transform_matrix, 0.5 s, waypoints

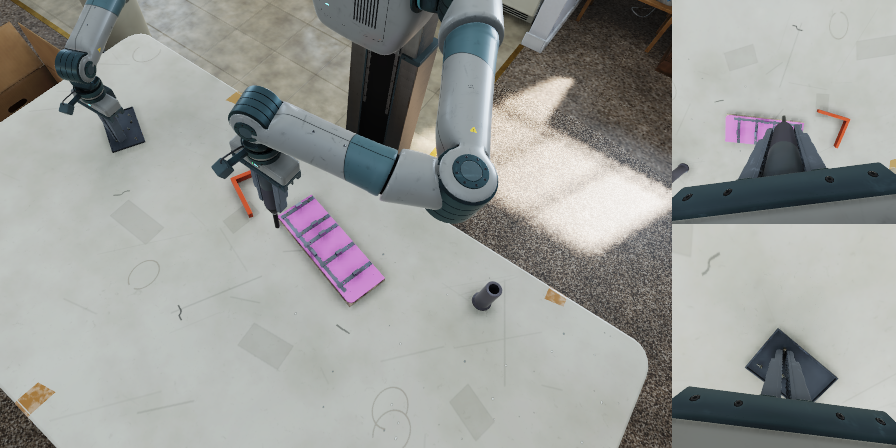R 583 -488 15, 0 0 -100, 8 -100 0, 7. L 571 126 261, 0 0 -100, 0 -100 0, 37. Base. Camera 890 502 1056, -39 -26 -88, -60 80 3
right matrix: 0.997 0.080 0.003 0.583 0.080 -0.997 -0.001 -0.488 0.003 0.001 -1.000 0.015; gripper: 0.007
left matrix: 1.000 -0.004 -0.005 0.571 -0.004 -1.000 -0.003 0.126 -0.005 0.003 -1.000 0.261; gripper: 0.037
base: 0.000 0.000 0.000

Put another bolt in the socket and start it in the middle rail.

right matrix: 0.996 0.089 0.008 0.583 0.089 -0.996 -0.007 -0.488 0.008 0.007 -1.000 0.014; gripper: 0.000
left matrix: 1.000 0.001 -0.003 0.572 0.001 -1.000 -0.005 0.126 -0.003 0.005 -1.000 0.263; gripper: 0.000
base: 0.000 0.001 0.000
